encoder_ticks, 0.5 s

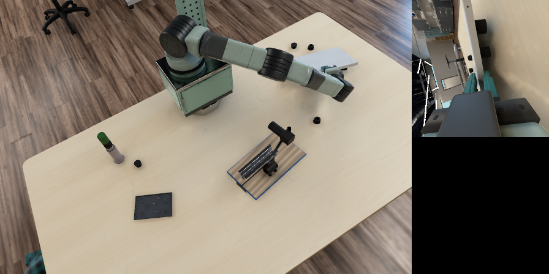R joints -31 91 39 55 22 64 -40, 235 521 58, -78 46 -43, 42 -13 -90, 19. Camera 894 -322 1084, -53 18 -83, 49 86 -13
1699,3082,2496,2669,2293,2775,1598,19

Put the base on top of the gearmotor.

1703,2976,2493,2801,2292,2686,1623,0
